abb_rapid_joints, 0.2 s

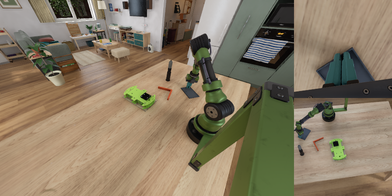R joints 22 44 -44 105 37 49 132, 262 -370 19, 12 -10 -99, -84 -53 -5, 6. Camera 37 439 553, 50 -54 -67, -73 -68 0
MoveAbsJ [22.3,43.6,-43.8,105.3,36.8,48.9,131.8], vmax, fine, tool0;
g_MoveTo 6.1;

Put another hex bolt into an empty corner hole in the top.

MoveAbsJ [21.4,42.3,-45.2,105.1,34.9,50.6,132.5], vmax, fine, tool0;
g_MoveTo 0.2;
